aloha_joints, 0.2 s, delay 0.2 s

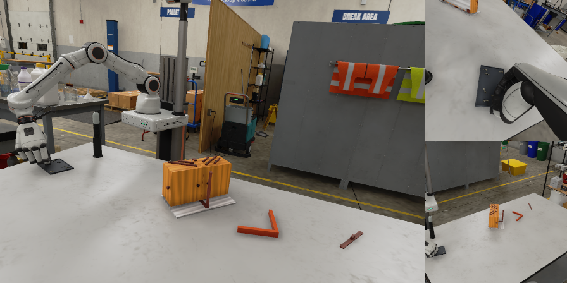R joints 10 58 74 -122 -69 105, 669 17 6, -27 -1 -96, 41 90 -12, 0, tips 24 56 155, 26 77 157, 9 62 102, -14 57 91, -30 56 82. Torso joints 534. Base. Camera 1133 1188 503, -81 -51 -30, -55 83 10
[0.170, 1.014, 1.297, -2.136, -1.197, 1.830, 0.00, 0.024, 0.056, 0.155, 0.026, 0.077, 0.157, 0.009, 0.062, 0.102, -0.014, 0.057, 0.091, -0.030, 0.056, 0.082, 0.534, 0.000, 0.000, 0.000]

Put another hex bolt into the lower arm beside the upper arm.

[0.170, 0.996, 1.303, -2.137, -1.208, 1.842, 0.00, 0.024, 0.057, 0.154, 0.026, 0.077, 0.157, 0.009, 0.062, 0.101, -0.014, 0.058, 0.090, -0.030, 0.056, 0.081, 0.534, 0.000, 0.000, 0.000]
